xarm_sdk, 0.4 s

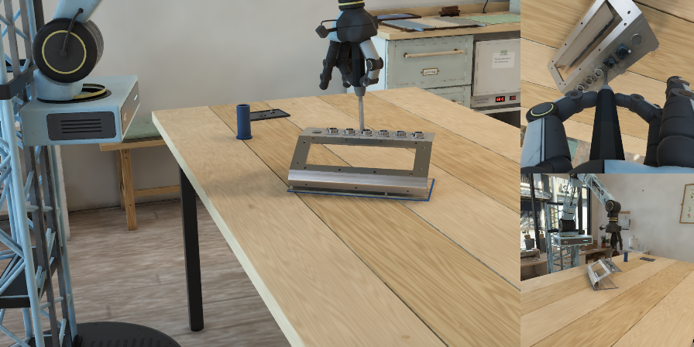R 707 85 221, 9 -6 -99, -44 90 -9, 21, tips 0 -26 158, 30 106 171, 0 19 160, -30 94 176. Camera 409 -1680 579, 3 95 -31, 100 -4 -3
arm.set_servo_cartesian([706.5, 85.2, 220.6, -174.8, 3.2, -153.7])
arm.set_gripper_position(119)
arm.move_thumb(0.0, -25.6, 157.7)
arm.move_index(30.3, 106.5, 171.2)
arm.move_middle(0.0, 19.0, 159.7)
arm.move_ring(-30.3, 94.4, 176.2)

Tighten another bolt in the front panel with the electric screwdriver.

arm.set_servo_cartesian([698.2, 73.6, 219.4, -178.7, 10.2, -153.8])
arm.set_gripper_position(36)
arm.move_thumb(0.0, -12.9, 151.9)
arm.move_index(30.3, 106.3, 171.3)
arm.move_middle(0.0, -1.4, 148.4)
arm.move_ring(-30.3, 95.3, 176.0)
